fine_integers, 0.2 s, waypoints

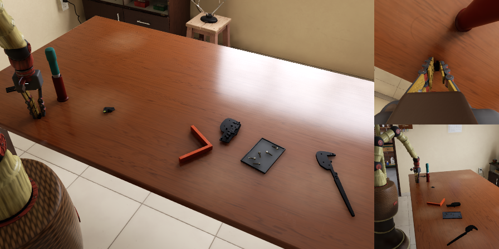R 233 487 20, 0 0 -100, 89 -45 0, 17. Base. Camera 123 -770 901, 41 64 -65, 84 -54 0
23320,48711,2012,-26765,-16436,62,1716,0,0,0

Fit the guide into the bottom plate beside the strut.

23348,48716,2136,-26768,-16431,80,694,-1,0,0
